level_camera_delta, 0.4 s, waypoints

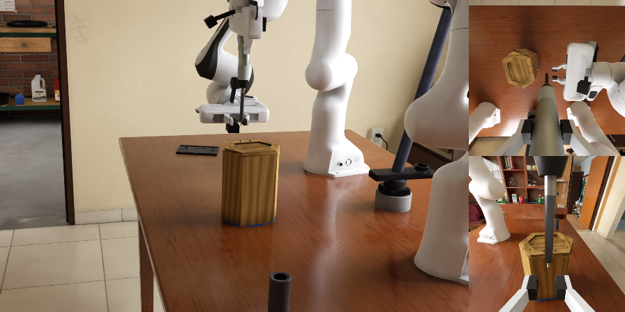R 26 395 1630, 25 11 -96, -97 -1 -25, 20. L 32 187 1596, -1 100 1, -25 -1 97, 31. Camera 626, 1 29 96, 100 -3 0

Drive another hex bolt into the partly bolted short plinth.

R472514583520498515504 L487509453498500500490
